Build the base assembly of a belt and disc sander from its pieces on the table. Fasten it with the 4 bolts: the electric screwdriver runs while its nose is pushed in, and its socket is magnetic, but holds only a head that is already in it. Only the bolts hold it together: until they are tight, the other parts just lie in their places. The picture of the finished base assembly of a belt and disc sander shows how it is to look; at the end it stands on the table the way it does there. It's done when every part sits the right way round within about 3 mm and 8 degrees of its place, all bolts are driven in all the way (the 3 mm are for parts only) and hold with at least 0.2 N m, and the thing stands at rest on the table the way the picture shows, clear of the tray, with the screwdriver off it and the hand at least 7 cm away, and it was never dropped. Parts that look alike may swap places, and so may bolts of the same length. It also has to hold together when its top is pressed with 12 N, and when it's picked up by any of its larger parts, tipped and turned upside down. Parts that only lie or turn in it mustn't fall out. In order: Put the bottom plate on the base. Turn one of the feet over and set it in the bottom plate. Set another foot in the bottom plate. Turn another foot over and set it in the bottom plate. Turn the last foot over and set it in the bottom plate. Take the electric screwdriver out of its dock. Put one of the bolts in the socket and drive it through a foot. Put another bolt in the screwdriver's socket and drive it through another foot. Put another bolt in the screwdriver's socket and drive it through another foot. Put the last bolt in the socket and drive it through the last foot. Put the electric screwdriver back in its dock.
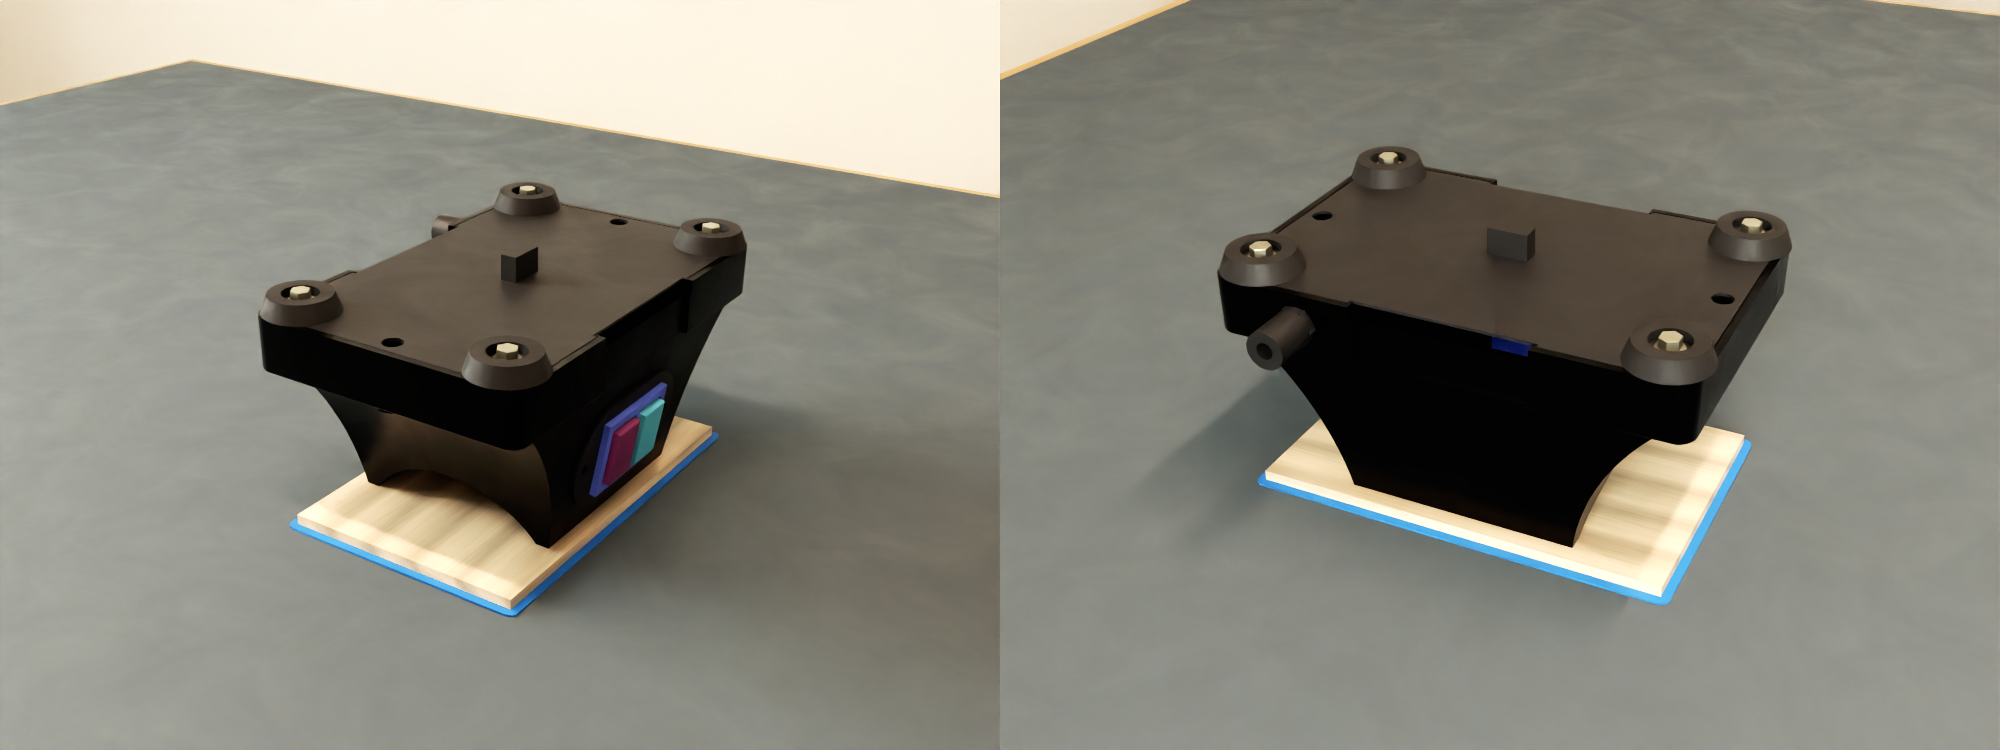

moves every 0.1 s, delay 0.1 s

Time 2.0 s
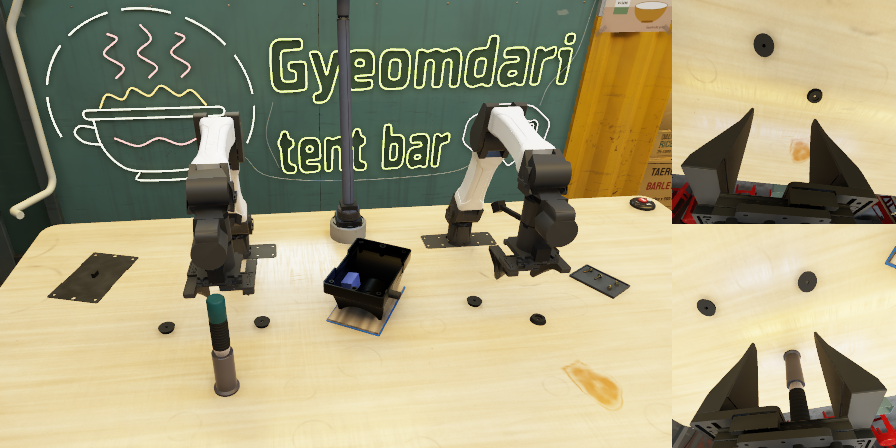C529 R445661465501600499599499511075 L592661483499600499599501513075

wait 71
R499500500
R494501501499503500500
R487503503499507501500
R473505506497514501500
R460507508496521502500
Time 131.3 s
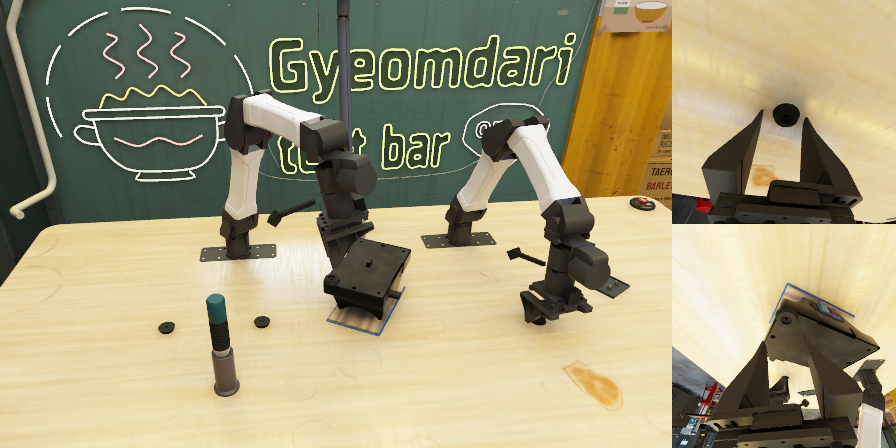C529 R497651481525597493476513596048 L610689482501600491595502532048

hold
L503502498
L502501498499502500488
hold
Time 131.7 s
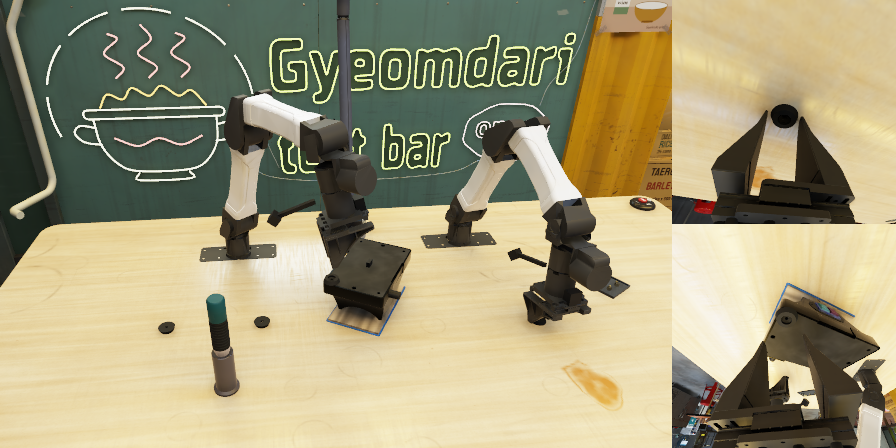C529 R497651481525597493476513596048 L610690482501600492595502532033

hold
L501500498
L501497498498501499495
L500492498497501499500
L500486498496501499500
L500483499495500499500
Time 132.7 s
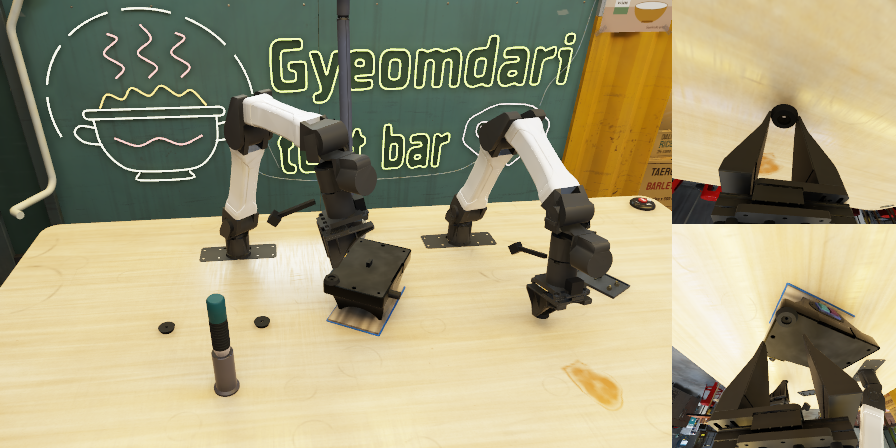C529 R497651481525597493476513596048 L610684482503599486595502531033

hold
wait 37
R498499501500501500500 L497497501500502500500
R496500500500504500500 L491495502500504500500
R491503499501511499500 L480489505500509500500
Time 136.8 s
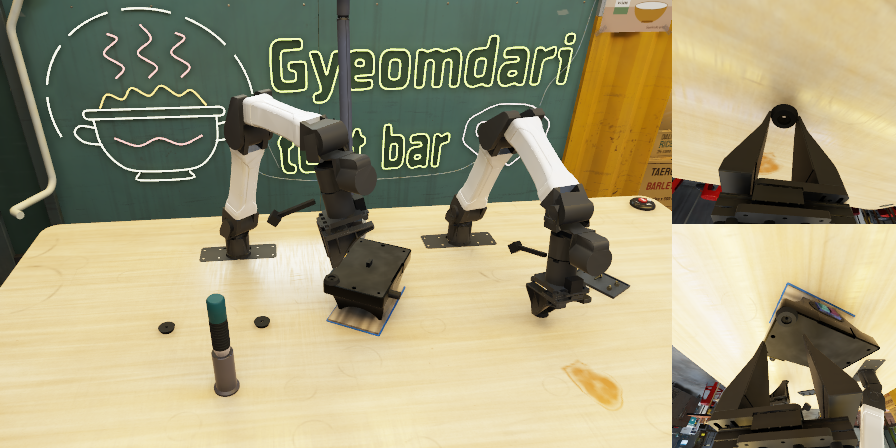C529 R497651481525597493476513596048 L610684482503599486595502531033

R484507498501519499500 L467483509501515500500
R478512495502527499500 L455477513501520500500
R473515493502534499504 L446474517501524500500
R470518491502538499500 L442472521500527500500
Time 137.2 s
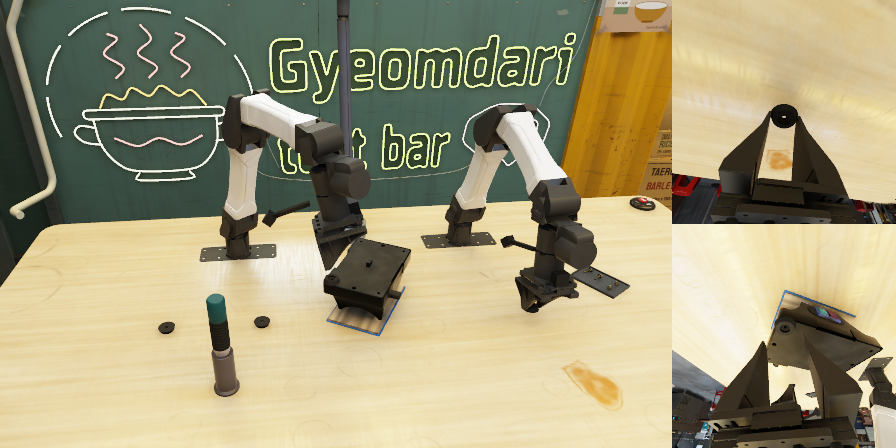C529 R493653481523597492488511599048 L602680482501599484598502521033

R468519490502541499500 L441472523500528500500
R468520490501542499500 L442472526500529500500
R468521490501543499500 L443473528500529500500
R468522491501543500500 L444473531500530500500
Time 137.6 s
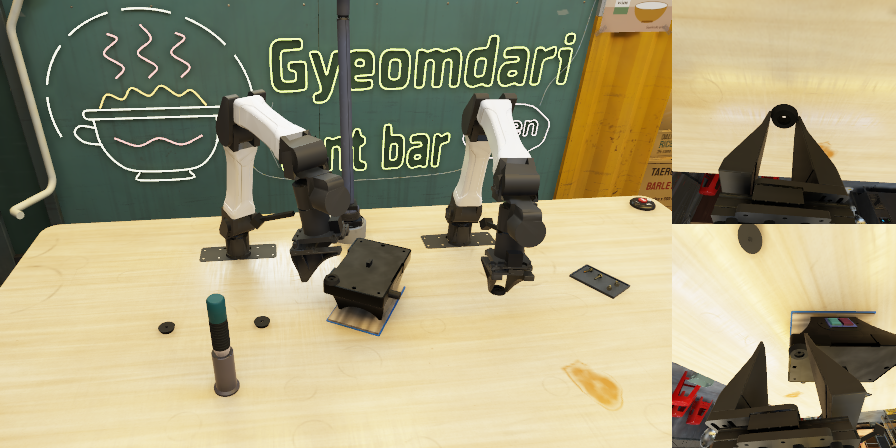C529 R481660479518598489527506596052 L582671487497598482599501490033

R468522492501543500500 L445474533499530500500
R468523493501542500500 L446475535500531499500
R468524494500542500500 L446476537500532499500
R469525495500542500500 L447478538500533499500
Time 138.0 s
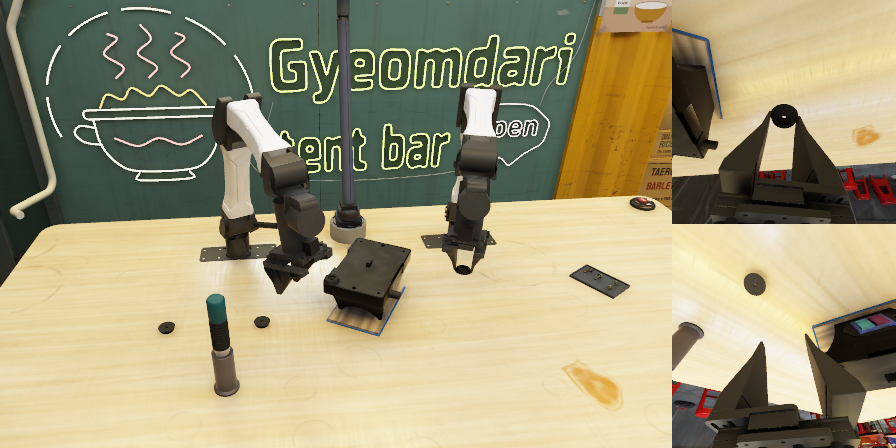C529 R471668478511598487562504579052 L563663495491598480592501460033

R471526495500541500500 L447480538501533499500
R474525494500537500500 L450487538503532498500
R479523494500533501500 L454495536505530496500
R484521494501525501500 L465504531507525494500
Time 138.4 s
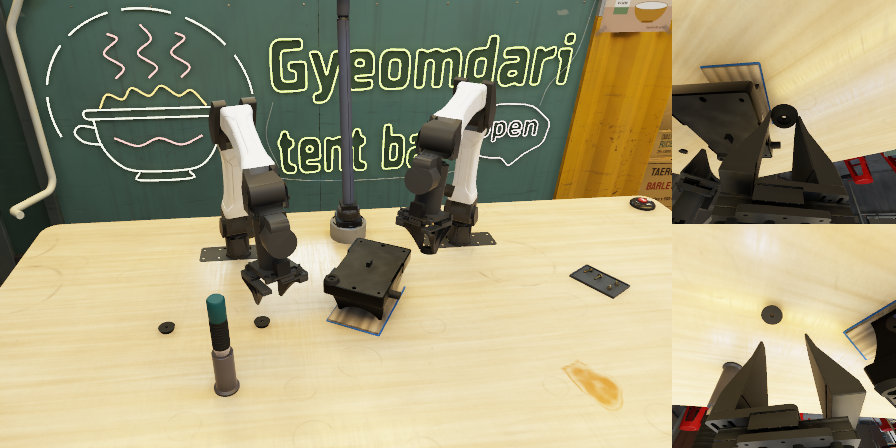C529 R462675478506599487584503555052 L548657504485597483576500435033

R490518495502517501500 L478510522508517494500
R494513495 L490511513507510495500
L497509507505505496500
R499504498500503501500
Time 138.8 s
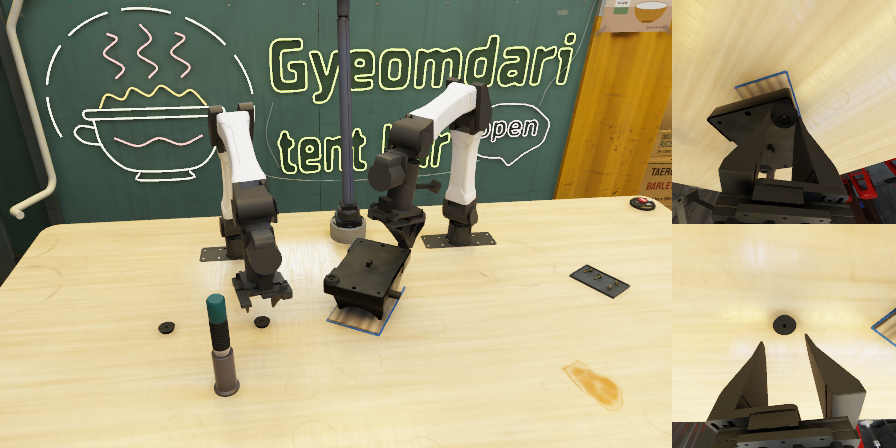C529 R457680477502599489593502536052 L538660511488599492561501420033

hold
L501501501
hold
hold
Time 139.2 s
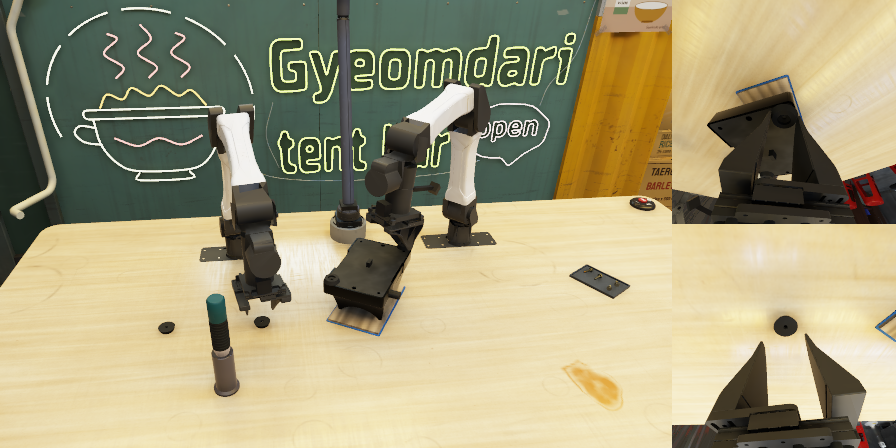C529 R457681476501599489593503536052 L538660512489599494560502420033

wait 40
L501501500
L500502498501500499500
L500503496
L500504496501500498500
hold
L501503498
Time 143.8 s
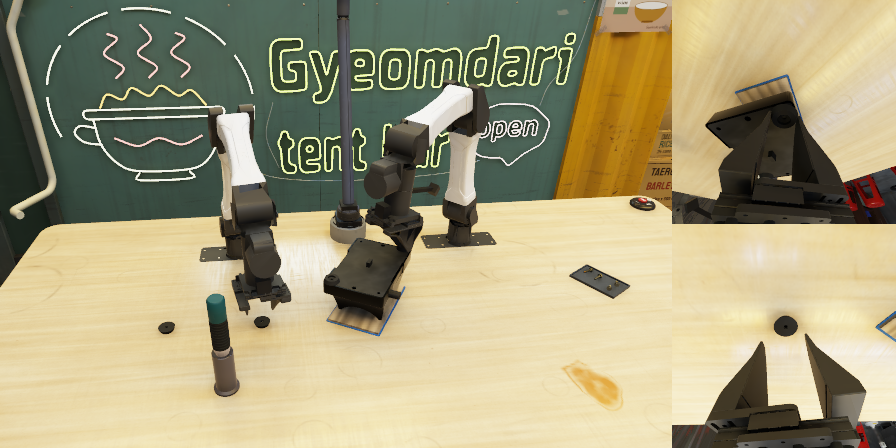C529 R457681476501599489593503536052 L537661511490599495560502420033

hold
hold
hold
L501500499
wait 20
L501501499
L499503499
L498504499
L499505499
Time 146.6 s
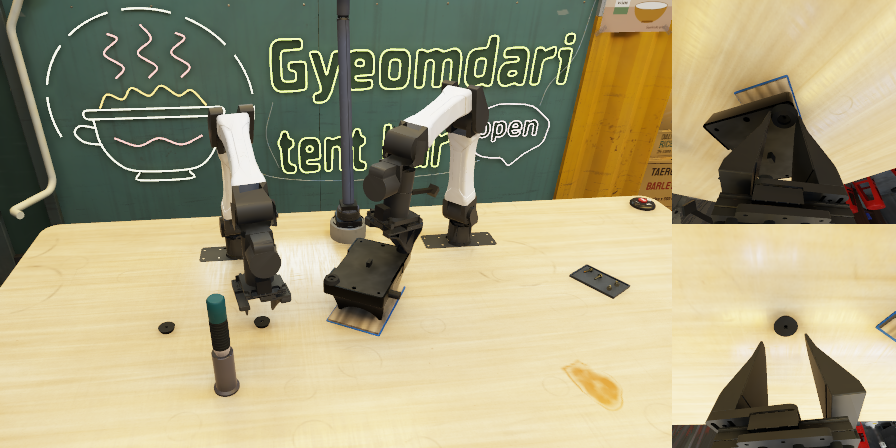C529 R457681476501599489593503536052 L537662511490599495560502420033

L500505498
hold
hold
hold
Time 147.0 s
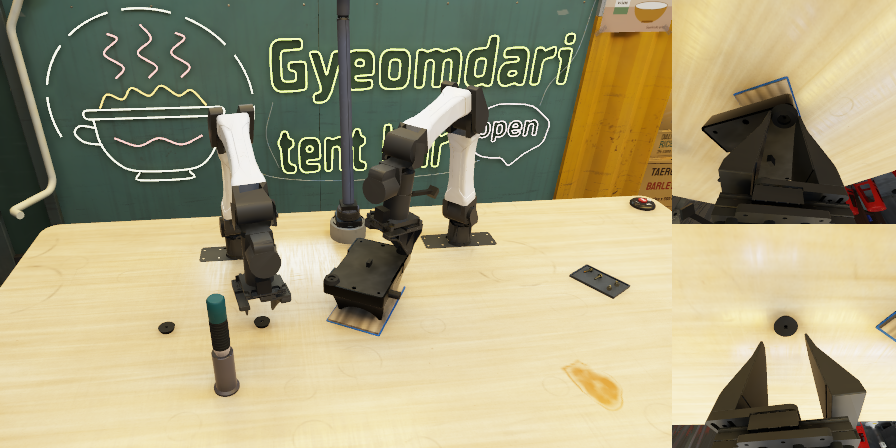C529 R457681476501599489593503536052 L537663511491599496560502420033

hold
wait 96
R500502499 L499502498500500500515
R501505499501501501500
R502510499503500501500 L499500498499500500500
